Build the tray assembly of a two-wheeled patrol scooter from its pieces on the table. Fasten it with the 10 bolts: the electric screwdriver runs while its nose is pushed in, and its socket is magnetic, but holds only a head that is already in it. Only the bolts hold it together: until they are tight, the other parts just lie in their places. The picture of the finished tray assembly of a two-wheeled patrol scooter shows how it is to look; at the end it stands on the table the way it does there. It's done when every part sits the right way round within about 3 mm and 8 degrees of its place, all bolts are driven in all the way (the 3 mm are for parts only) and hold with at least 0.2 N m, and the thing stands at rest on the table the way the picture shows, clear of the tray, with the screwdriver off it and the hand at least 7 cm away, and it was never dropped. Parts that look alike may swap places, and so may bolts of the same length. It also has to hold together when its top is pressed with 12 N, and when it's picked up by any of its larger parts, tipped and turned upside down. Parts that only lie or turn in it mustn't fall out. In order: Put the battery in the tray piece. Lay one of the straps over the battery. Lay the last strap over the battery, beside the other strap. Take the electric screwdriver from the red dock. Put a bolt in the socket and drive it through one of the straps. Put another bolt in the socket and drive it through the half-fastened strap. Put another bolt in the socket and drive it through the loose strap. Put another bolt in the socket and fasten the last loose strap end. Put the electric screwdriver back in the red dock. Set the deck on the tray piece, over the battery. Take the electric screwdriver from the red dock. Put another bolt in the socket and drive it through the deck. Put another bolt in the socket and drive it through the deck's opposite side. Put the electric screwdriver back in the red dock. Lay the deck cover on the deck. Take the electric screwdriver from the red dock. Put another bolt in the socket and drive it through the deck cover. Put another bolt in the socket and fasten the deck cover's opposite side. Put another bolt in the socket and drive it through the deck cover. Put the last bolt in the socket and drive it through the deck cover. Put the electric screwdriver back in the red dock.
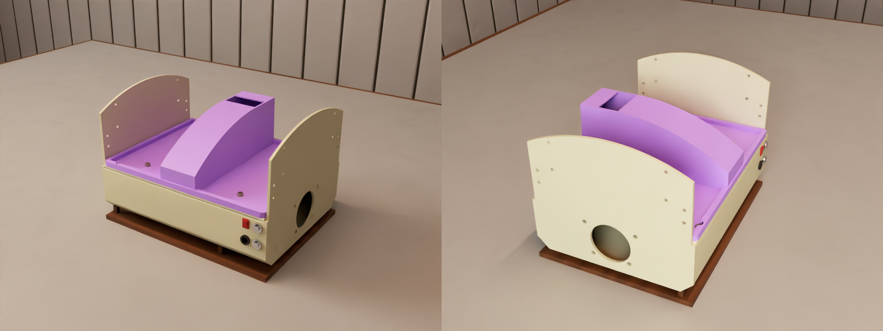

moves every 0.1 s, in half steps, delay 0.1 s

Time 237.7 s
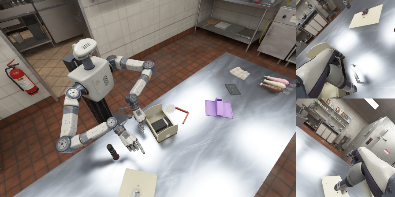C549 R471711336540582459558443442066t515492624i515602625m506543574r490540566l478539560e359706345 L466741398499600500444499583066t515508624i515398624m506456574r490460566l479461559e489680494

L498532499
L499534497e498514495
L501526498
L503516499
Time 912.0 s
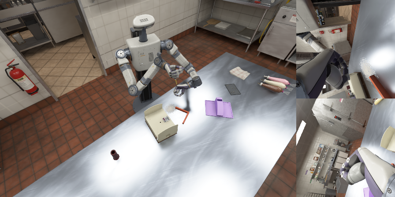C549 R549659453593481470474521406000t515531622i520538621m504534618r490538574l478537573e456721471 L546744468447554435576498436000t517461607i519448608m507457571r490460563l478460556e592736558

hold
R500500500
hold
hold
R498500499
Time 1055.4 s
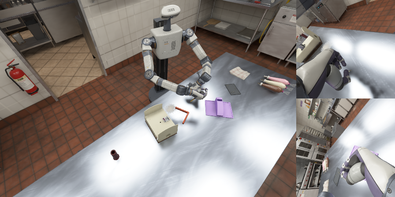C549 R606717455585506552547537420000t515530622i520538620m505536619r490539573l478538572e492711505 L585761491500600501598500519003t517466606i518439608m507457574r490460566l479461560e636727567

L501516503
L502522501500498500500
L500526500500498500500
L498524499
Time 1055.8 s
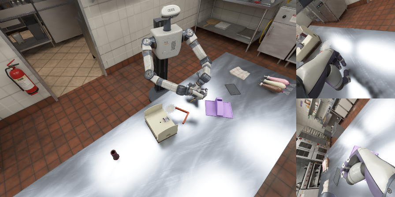C549 R606717455585506552547537420000t515530622i520538620m505536619r490539573l478538572e492711505 L585764491500600500598500520003t517466606i518439608m507457574r490460566l479461560e635728568

L497520501
L497514501
L497510501
L500506500
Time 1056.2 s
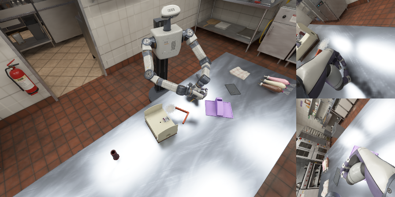C549 R606717455585506552547537420000t515530622i520538620m505536619r490539573l478538572e492711505 L585769491500600500598500521003t517466606i518439608m507457574r490460566l479461560e635729569

hold
hold
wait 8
Lt500496500i500505500
hold
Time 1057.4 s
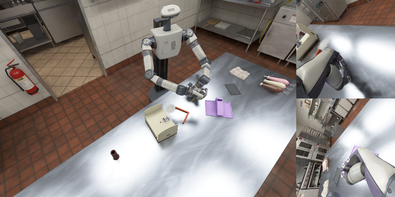C549 R606717455585506552547537420000t515530622i520538620m505536619r490539573l478538572e492711505 L585769491500600500598500520003t517466606i518440608m507457574r490460566l479461560e634730569

hold
Li500504500
Lt500499500i500504500
Lt500498500i500504500
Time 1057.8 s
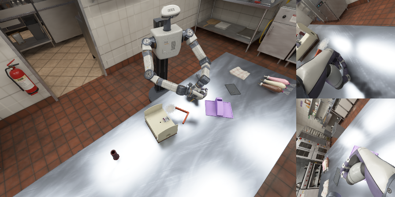C549 R606717455585506552547537420000t515530622i520538620m505536619r490539573l478538572e492711505 L585769491500600500598500520000t518462606i519445607m507457574r490460566l479461560e634730569

Lt500497500i500503500
Lt500496500
Lt500500499i500500501
Li500501499m499500499r500500499l500499498
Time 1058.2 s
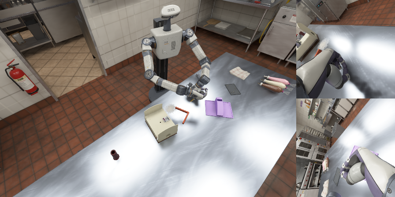C549 R606717455585506552547537420000t515530622i520538620m505536619r490539573l478538572e492711505 L585769491500600500598500520000t518460606i519447608m507457574r490460566l479461560e634730569

Li500501499m500500498r500500498
Lt500499500m500500497
Li500501500r500500498l500500498
hold
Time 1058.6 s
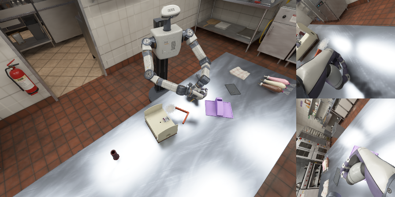C549 R606717455585506552547537420000t515530622i520538620m505536619r490539573l478538572e492711505 L585769491500600500598500520000t518461606i519447607m507457572r490460564l478460558e634730569

Lm500500499
hold
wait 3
Li500501500
hold
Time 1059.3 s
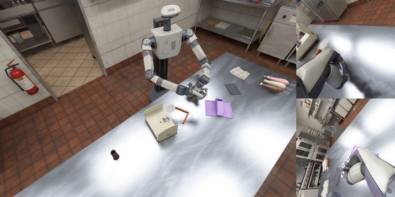C549 R606717455585506552547537420000t515530622i520538620m505536619r490539573l478538572e492711505 L585769491500600500598500520000t518461606i519447607m507457570r491460563l478461556e634730569

hold
hold
hold
hold
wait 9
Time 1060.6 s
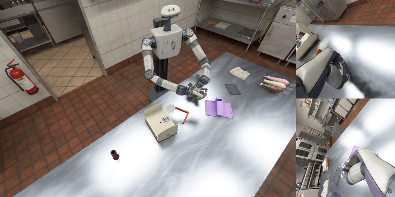C549 R606717455585506552547537420000t515530622i520538620m505536619r490539573l478538572e492711505 L585769491500600500598500520000t518461606i519447607m507457570r491460563l478461556e634730569

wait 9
R497500496501502503500 L500502500
R493500492500502504500 L500500500t500499499
R484500486498504508500 L501496503
R477500478499506511500 L501490503
R470498475501508512500e475474488 L498484499i500501500
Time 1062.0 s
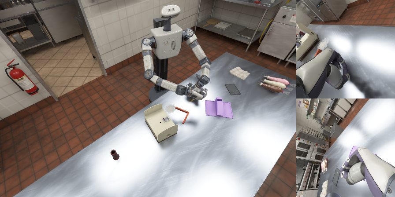C549 R604718454586508551544538419000t515530622i520538620m505536619r490539573l478538572e490710505 L585769491500600500598500520000t518461606i519447607m507457570r491460563l478461556e634729569

R464496472500510513500 L498476495496500498500
R462498469501512516500 L495470487490498498500
R461498466500512518500 L492466479483496499500
R461498466500510518500 L489466466472494498500
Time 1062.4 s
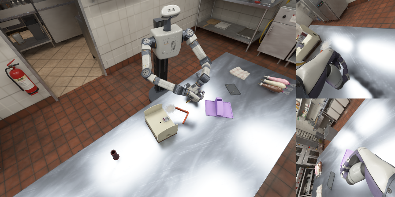C549 R597718447588515544535543416000t515530622i520538620m505536619r490539573l478538572e484705502 L584764490501600497598500521000t517461606i519447608m507457570r491460563l478461556e635728568

R460496468500510518500 L486468456462492496500
R459498465499512517500 L478468443452492493500
R458500463499512515500 L473468434446490492500
R459500461501510516500e490470493 L473468430443490493500
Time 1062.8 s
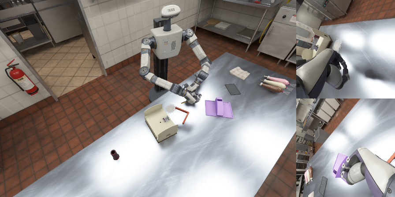C549 R588718440589526537522546414000t515530622i520538620m505536619r490539573l478538572e480699501 L581757479505595470597503526000t517461606i519447608m507457570r491460563l478461556e635729569

R462500464501510516500 L473468430442490492500
R470496470500510513500 L473470430442488492500
R474498479501508512500 L473470430445490494500t500499500
R482496487500504509500 L479476441452492493500
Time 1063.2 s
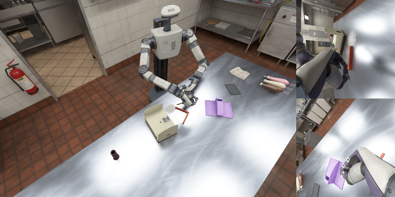C549 R580719431589535530510549413000t515530622i520538620m505536619r490539573l478538572e477693499 L575748460515571431594511531000t517461605i519447608m507457570r491460563l478461556e627734568

R488496492499502506500 L484482455461492493500
R495496496 L488488468473494496500
R498498499 L492492479483496499500
L498496490490498498500
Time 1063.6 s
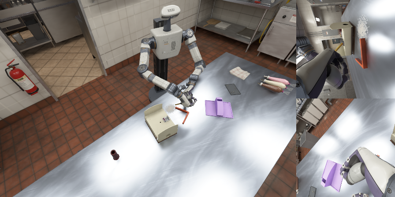C549 R577718429588538528507549413000t515530622i520538620m505536619r490539573l478538572e477692499 L572744451520553418593515532000t517460606i519447608m507457570r491460563l478461556e622737568

hold
hold
hold
hold
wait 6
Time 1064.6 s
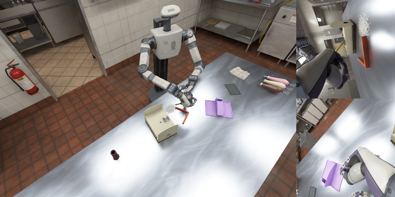C549 R577719429588538528507549413000t515530622i520538620m505536619r490539573l478538572e477692499 L572743449521549416593516533000t517460606i519447608m507457570r491460563l478461556e621738568

hold
hold
hold
Li500502499
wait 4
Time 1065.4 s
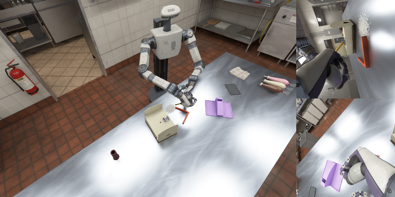C549 R577719429588538528507549413000t515530622i520538620m505536619r490539573l478538572e477692499 L572743449521549416593516533000t517461606i519448608m507457570r491460563l478461556e621738568

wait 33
R504494500500500500500
R513488500497500496500
R525476503494500490500
R534466507492498485500
R543454516490496480500
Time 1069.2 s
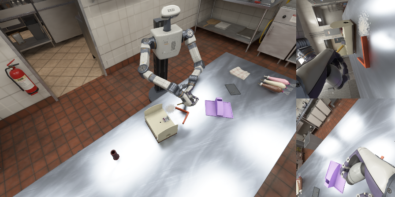C549 R581715429590533527510546412000t515530622i520538620m505536619r490539573l478538572e478693499 L572743449521549416593516533000t517461606i519448608m507457570r491460563l478461556e621738568

R550446526488496474500e507510503
R548442534486496473500
R543442540486496473500
R530454539489498477500
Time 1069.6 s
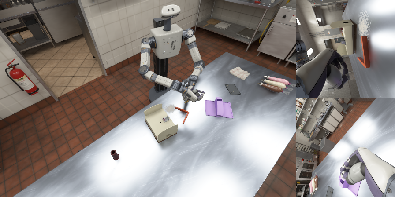C549 R592703435594518528521534408000t515530622i520538620m505536619r490539573l478538572e480695500 L572743449521549416593516533000t517461606i519448608m507457570r491460563l478461556e621737568

R519468535492498483500
R510486527494498490500e488508503
R506502520496498494500
R500510513
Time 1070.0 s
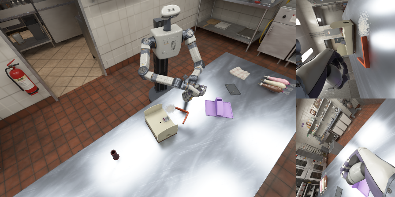C549 R596697442596509528525526407000t515530622i520538620m505536619r490539573l478538572e478699501 L572743450521549415593516533000t517461606i519448608m507457570r491460563l478461556e621737568

R498512508
R498508504
R499504502
R499500502
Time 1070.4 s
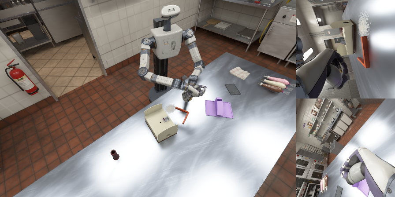C549 R596700444595507529526525407000t515530622i520538620m505536619r490539573l478538572e477701501 L572743449521549415593516533000t517461606i519448608m507457570r491460563l478461556e621737568

hold
hold
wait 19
R499498502500496500500
R499496502500494500500
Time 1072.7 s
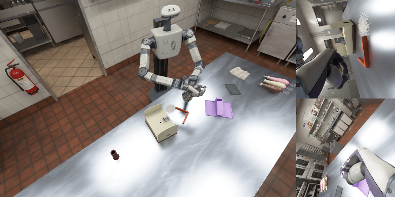C549 R596700444595507529526525407000t515530622i520538620m505536619r490539573l478538572e477701502 L572743449521549416593516533000t517461606i519448608m507457570r491460563l478461556e621737568

R499498502500492500500
R501498503501492498500
R501500503
hold
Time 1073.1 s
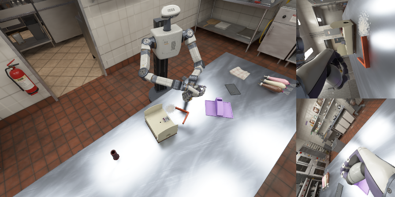C549 R596699444594506534532525409000t515530622i520538620m505536619r490539573l478538572e479704502 L572743449521549416593516533000t517461606i519448608m507457570r491460563l478461556e621737568

hold
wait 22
R498500499
R496500498
hold
